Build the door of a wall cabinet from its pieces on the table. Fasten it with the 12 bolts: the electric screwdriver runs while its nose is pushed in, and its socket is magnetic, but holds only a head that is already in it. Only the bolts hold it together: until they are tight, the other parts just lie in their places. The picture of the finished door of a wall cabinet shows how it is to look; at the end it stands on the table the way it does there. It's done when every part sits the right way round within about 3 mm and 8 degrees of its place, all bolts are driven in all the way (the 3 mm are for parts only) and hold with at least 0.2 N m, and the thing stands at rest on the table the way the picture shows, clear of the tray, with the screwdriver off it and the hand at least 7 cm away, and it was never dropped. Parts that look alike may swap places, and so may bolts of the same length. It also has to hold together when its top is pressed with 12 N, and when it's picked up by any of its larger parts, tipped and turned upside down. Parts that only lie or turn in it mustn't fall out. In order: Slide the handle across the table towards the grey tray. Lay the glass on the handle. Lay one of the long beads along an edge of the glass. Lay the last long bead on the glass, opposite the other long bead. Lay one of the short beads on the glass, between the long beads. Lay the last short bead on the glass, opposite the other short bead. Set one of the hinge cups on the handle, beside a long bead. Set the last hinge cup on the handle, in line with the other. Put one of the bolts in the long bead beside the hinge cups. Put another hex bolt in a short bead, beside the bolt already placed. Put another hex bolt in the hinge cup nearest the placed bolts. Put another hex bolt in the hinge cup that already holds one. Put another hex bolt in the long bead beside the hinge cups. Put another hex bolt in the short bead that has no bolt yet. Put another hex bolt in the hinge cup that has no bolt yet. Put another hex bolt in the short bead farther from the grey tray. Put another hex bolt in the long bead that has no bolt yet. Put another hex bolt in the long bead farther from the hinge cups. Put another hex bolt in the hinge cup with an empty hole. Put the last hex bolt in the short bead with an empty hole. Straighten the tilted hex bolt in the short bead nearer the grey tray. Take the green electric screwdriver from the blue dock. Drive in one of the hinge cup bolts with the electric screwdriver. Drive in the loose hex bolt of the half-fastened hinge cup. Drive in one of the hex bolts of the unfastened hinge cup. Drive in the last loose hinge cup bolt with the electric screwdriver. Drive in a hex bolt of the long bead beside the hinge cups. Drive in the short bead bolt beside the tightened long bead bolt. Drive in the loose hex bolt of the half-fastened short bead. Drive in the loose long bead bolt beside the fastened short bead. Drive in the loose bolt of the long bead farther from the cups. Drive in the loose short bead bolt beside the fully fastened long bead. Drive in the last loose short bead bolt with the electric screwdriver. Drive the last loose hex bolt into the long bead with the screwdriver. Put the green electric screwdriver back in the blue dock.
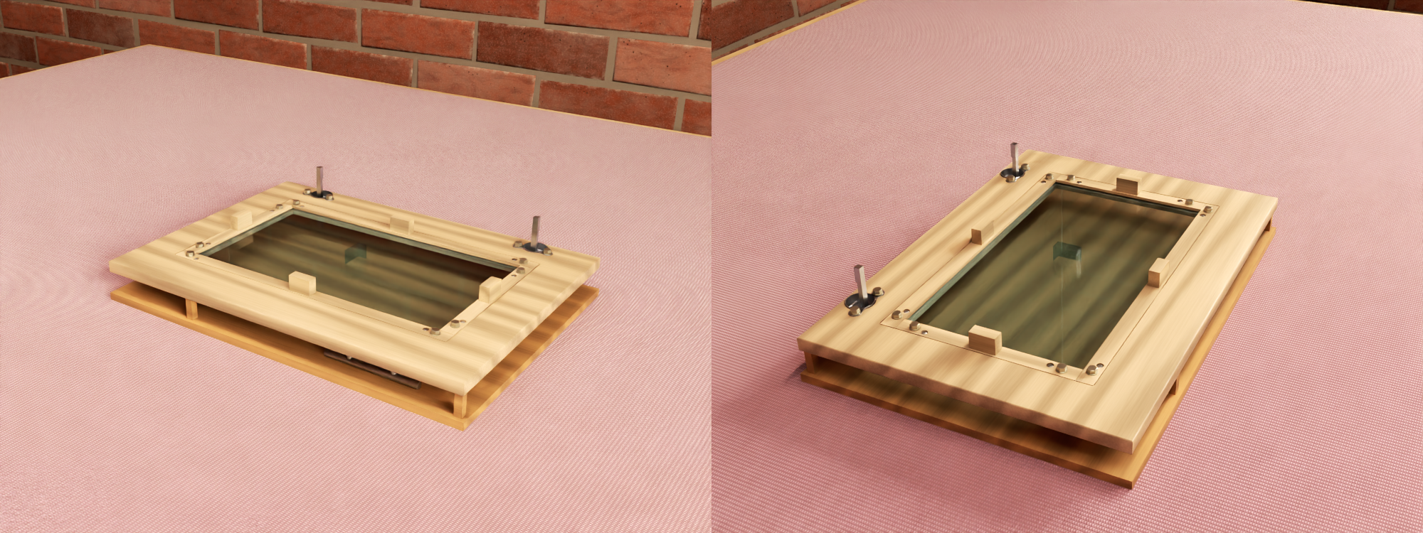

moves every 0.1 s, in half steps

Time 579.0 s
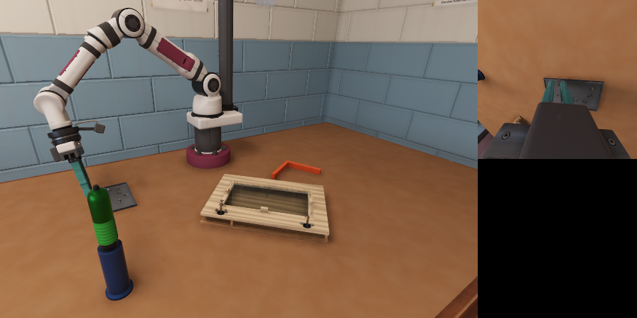C524 R399596400526595483464526590012

R518500510490544463500
R518502512490544463500
R518504512490544463500
R516502510490544461500
R517502508492544461500
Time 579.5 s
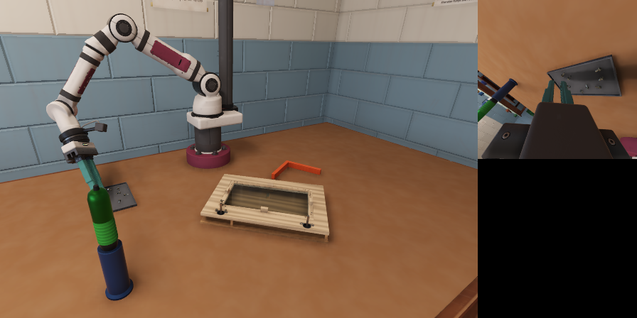C524 R405597403545578457519539590012

R519502508492544461500
R519502508492544461500
R516502510494544462500
R518504510494544462500
R519506508494544462500
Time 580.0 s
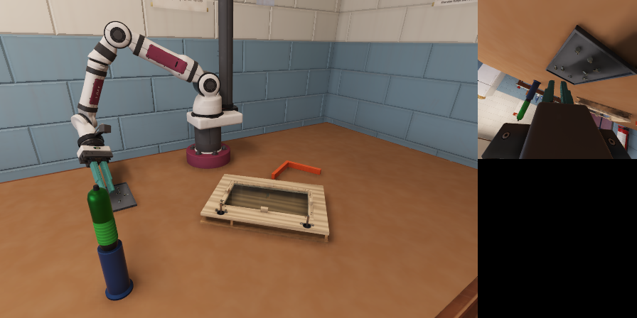C524 R410598406546558433565529570012

R517506508496544460500
R514506509498542463500
R516508510498540465500
R515514507498534471500
R510522500500520482500
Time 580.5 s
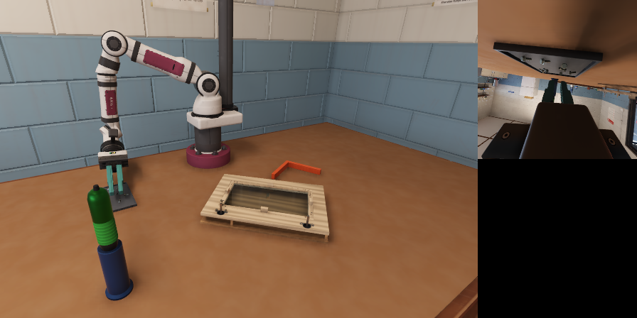C524 R414600408533542416592505539012

R507524495500510490500
R505520495
R502514498
hold
R500502500
